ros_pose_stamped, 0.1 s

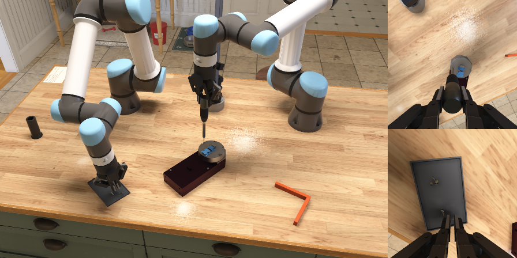R 593 -284 51, -11 7 -99, -67 73 13, 6. L 355 3 285, 0 0 -100, 50 86 0, 30. Camera 1408 142 1025, -76 -13 -64, -16 99 -1
right_pose: {position: {x: 0.5928, y: -0.2843, z: 0.0510}, orientation: {x: 0.364, y: -0.929, z: -0.054, w: 0.040}}
right_gripper: {position: 0.0064}
left_pose: {position: {x: 0.3547, y: 0.0026, z: 0.2850}, orientation: {x: 0.260, y: 0.966, z: 0.000, w: 0.001}}
left_gripper: {position: 0.0301}

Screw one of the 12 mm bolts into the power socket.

right_pose: {position: {x: 0.6026, y: -0.2913, z: 0.0467}, orientation: {x: 0.395, y: -0.919, z: -0.005, w: 0.004}}
right_gripper: {position: 0.0082}
left_pose: {position: {x: 0.3547, y: 0.0026, z: 0.2858}, orientation: {x: 0.260, y: 0.966, z: 0.000, w: 0.001}}
left_gripper: {position: 0.0000}
